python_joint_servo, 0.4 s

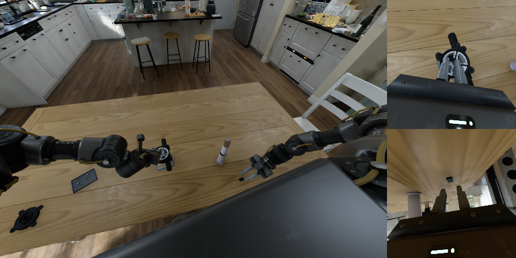R joints 60 77 -124 106 -15 26 16, 244 -362 799, -4 74 -67, -100 -5 0, 26. L joints 81 20 -114 120 -41 -57 -42, 488 41 904, 57 -34 -75, -52 -85 0, 13. Torso joints 796. Base. Camera 121 -26 1485, 59 -22 -78, -35 -94 0
right.servo_j([1.042, 1.349, -2.168, 1.853, -0.261, 0.449, 0.287])
right.gripper.move(0.026)
left.servo_j([1.410, 0.345, -1.997, 2.092, -0.719, -0.994, -0.742])
left.gripper.move(0.013)
torso.move(0.796)
base.move(0.000, 0.000, 0.000)

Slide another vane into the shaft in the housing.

left.servo_j([1.402, 0.348, -1.999, 2.086, -0.702, -0.998, -0.761])
left.gripper.move(0.000)
